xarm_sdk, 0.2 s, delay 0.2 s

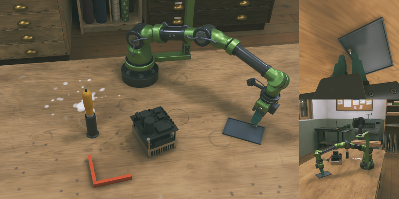R 380 412 41, -13 -12 -98, 68 -73 0, 16. Camera 1372 -139 1070, -74 10 -66, 13 99 0
arm.set_servo_cartesian([380.1, 412.4, 41.0, -180.0, 10.4, 43.1])
arm.set_gripper_position(142)

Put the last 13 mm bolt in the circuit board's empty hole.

arm.set_servo_cartesian([382.8, 410.6, 25.5, -180.0, 10.4, 43.1])
